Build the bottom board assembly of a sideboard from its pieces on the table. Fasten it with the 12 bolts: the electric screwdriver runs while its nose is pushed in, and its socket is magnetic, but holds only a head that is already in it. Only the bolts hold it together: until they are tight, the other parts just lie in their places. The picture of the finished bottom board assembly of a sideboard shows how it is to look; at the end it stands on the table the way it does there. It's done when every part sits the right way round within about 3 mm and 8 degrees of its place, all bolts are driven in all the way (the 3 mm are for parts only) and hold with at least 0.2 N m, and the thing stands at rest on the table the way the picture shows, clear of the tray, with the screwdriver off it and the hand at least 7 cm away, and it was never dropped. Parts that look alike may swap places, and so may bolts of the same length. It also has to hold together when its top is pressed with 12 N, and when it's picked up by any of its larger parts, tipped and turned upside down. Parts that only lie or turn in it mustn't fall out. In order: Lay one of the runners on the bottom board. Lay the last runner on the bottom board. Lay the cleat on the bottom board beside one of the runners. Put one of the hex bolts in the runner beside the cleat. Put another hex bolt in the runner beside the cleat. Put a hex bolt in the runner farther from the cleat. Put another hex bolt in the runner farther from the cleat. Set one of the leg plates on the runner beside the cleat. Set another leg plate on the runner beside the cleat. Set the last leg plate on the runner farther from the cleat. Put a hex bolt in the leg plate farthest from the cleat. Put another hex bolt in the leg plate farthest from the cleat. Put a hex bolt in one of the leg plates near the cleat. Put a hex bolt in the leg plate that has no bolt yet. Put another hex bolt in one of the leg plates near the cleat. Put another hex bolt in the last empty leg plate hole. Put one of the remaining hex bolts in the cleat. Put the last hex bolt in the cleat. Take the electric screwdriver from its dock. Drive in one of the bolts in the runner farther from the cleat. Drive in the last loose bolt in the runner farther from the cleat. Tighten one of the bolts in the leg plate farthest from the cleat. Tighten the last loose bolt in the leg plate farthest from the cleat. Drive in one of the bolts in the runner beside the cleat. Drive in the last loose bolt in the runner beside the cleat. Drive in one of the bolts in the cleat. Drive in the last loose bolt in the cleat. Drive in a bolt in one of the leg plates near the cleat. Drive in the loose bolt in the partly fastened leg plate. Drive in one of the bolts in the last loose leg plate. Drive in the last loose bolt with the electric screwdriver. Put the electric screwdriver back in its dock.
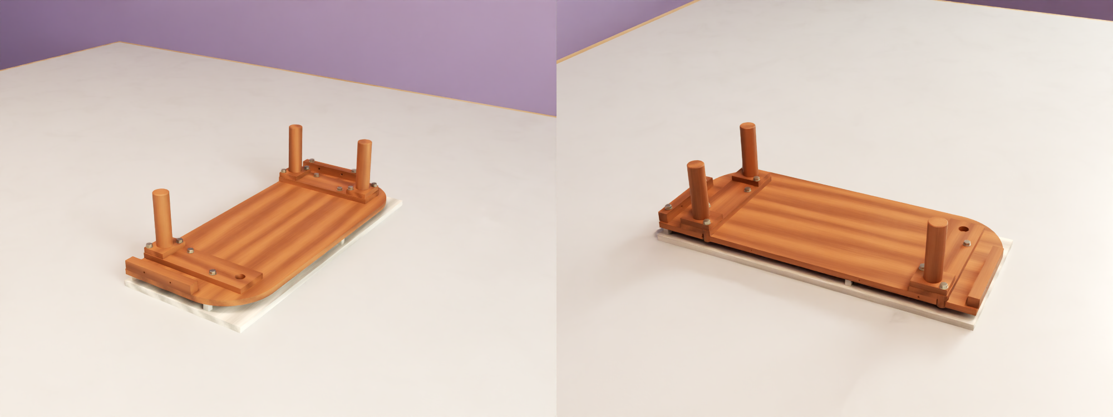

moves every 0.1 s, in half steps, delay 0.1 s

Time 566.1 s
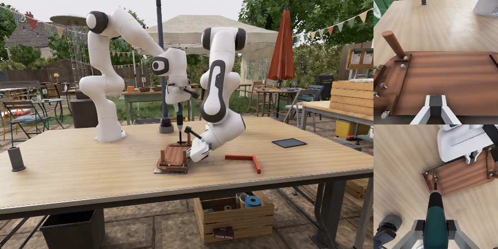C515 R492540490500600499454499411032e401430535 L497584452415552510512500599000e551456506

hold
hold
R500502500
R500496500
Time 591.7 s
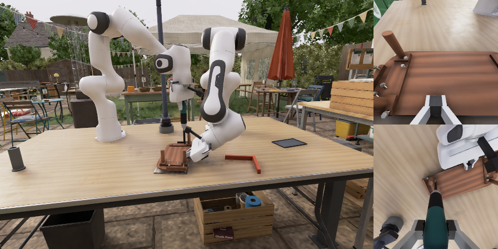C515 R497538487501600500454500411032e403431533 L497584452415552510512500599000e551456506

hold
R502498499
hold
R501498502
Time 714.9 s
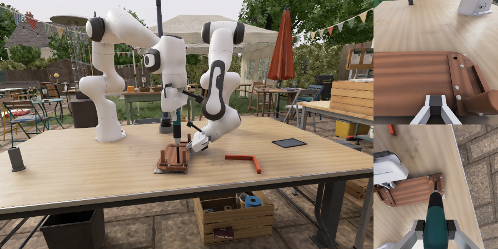C515 R491538430500600500471500404032e412443510 L500584477415552510513500599000e551447514

R501502502
R499502503
hold
R498502501
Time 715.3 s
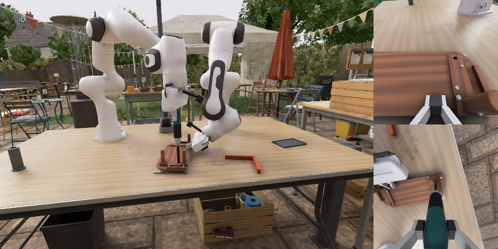C515 R491538431500600500471500404032e412443510 L500584477415552510513500599000e551447514

hold
hold
hold
hold
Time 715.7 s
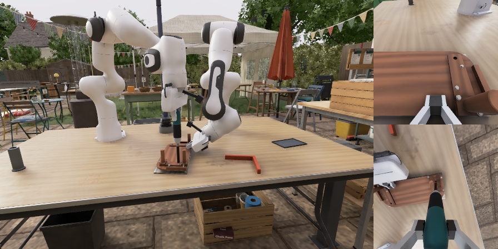C515 R491538431501600500471500404032e412443510 L500584477415552510513500599000e551447514

hold
hold
hold
hold
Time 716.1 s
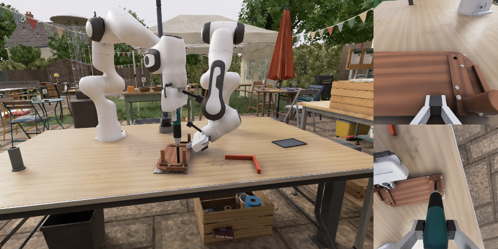C515 R491538431501600500471500404032e412442510 L500584477415552510513500599000e551447514

hold
hold
hold
hold
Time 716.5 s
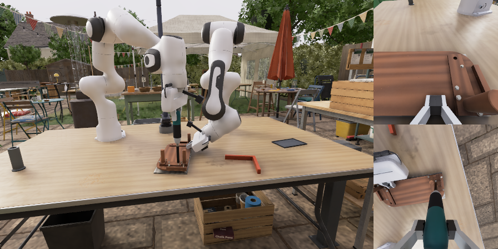C515 R490538431500600500471500404032e412443510 L500584477415552510513500599000e551447514

R500500500
R500498500
R500496500
R500492500
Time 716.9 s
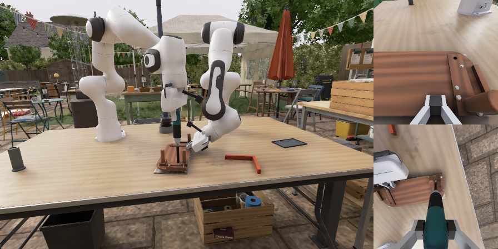C515 R490538431500600500471500404032e412442510 L500584477415552510513500599000e551447514

R500484500
R502472499500496500500
R502462499500488500500
R500454500500480500500
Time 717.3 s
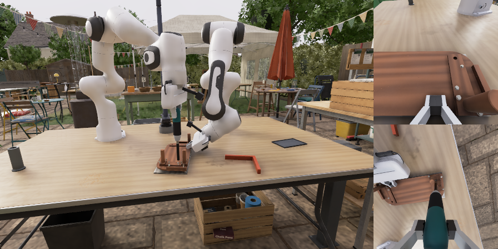C515 R491534431501600500473500404032e411442511 L500584477415552510513500599000e551447514

R500450500500472500500
R500450500500468500500
R499458498500470500500
R499470498500474500500
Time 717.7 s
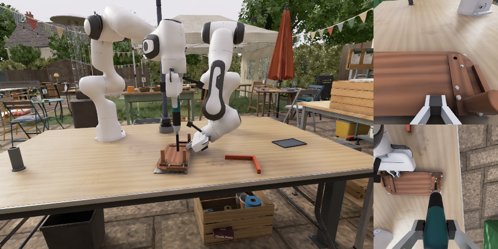C515 R490525431501600500493500400032e409440513 L500584477415552510513500599000e551447514

R500484500500482500500
R500496500500490500500
R500504500
hold
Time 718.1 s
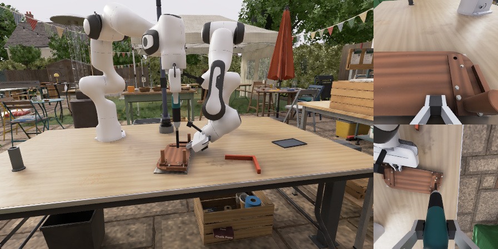C515 R491522431501600500505500400032e408439513 L500584477415552510513500599000e551447514

hold
hold
hold
hold
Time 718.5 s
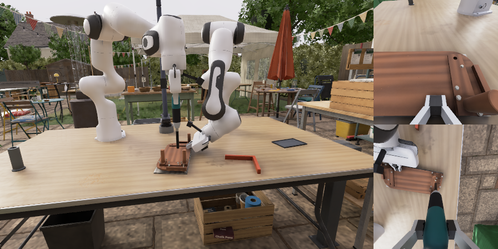C515 R491522431501600500505500400032e408439513 L500584477415552510513500599000e551447514

hold
hold
hold
hold
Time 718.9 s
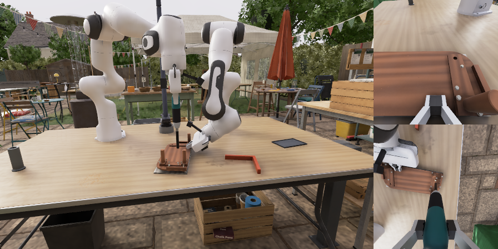C515 R491522431501600500505500400032e408439513 L500584477415552510513500599000e551447514

hold
hold
hold
hold
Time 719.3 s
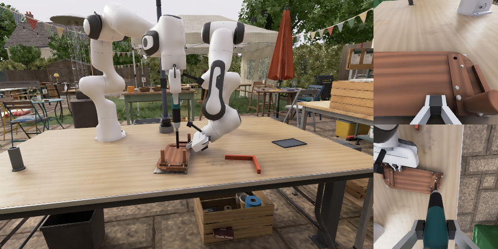C515 R491522431501600500505500400032e408439513 L500584477415552510513500599000e551447514

hold
hold
R500502500
R500508500
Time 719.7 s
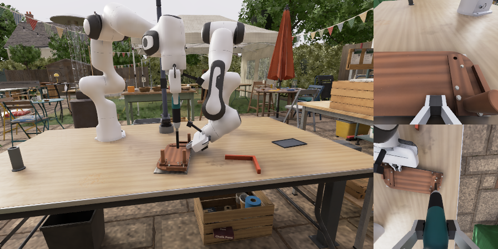C515 R491522431501600500505500400032e408439513 L500584477415552510513500599000e551447514

R500512500
R500512500
R500510500
R500510500
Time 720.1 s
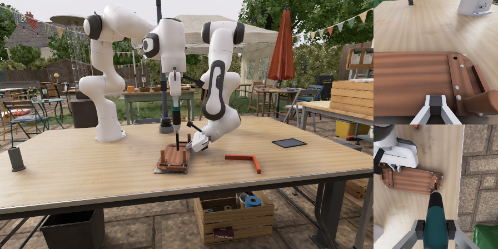C515 R491525431501600500505500400032e409440513 L500584477415552510513500599000e551447514

R500510500
R500510500
R500510500
R502512499
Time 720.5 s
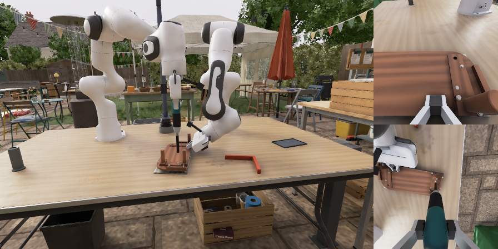C515 R491527431501600500505500400032e409440512 L500584477415552510513500599000e551447514

R502512499
R500512500
R500508500
R500510500
